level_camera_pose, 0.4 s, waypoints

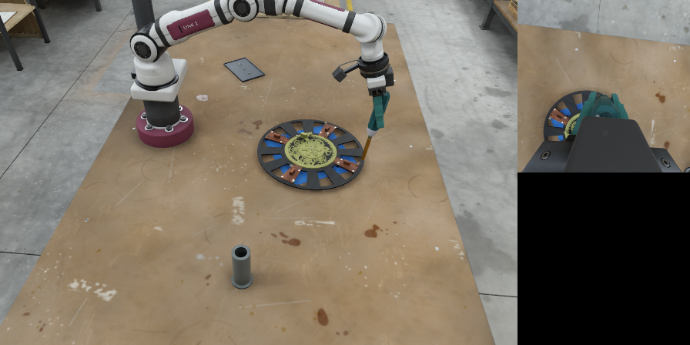R 308 634 864, 27 96 -4, -9 -2 -100, 28. Camera 1563, 0 69 72, 100 0 0
R577659466527596496491498400028

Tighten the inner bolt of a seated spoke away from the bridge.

R567657468530595511532500405000
